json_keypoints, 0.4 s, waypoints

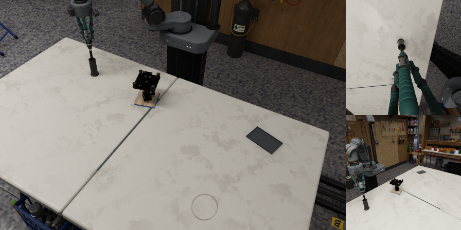R 461 -346 244, 0 2 -100, -78 -62 -2, 32. Base. Camera 1547 648 1098, -65 -29 -71, -44 90 4
{"arm": {"points": [460.6, -349.4, 363.5, 481.4, -330.1, 244.0, 440.4, -362.6, 243.1]}, "base": [0.0, 0.0, 0.000]}

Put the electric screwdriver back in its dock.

{"arm": {"points": [460.4, -351.1, 313.9, 468.2, -341.9, 194.1, 452.6, -354.3, 193.8]}, "base": [0.0, -0.1, 0.000]}
